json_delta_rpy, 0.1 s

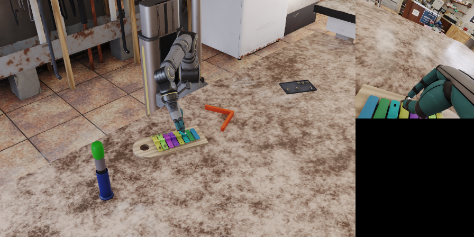R 444 -383 73, 19 21 -96, 76 -65 1, 1, tips 13 29 104, 13 48 105, 5 37 61. Base. Camera 1349 -1155 967, -63 52 -58, 65 76 -3

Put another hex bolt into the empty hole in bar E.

{"arm": {"position": {"x": -1.4, "y": -11.3, "z": -4.0}, "rotation": {"roll": -0.1, "pitch": 0.2, "yaw": -1.8}, "grip": 0.00}}
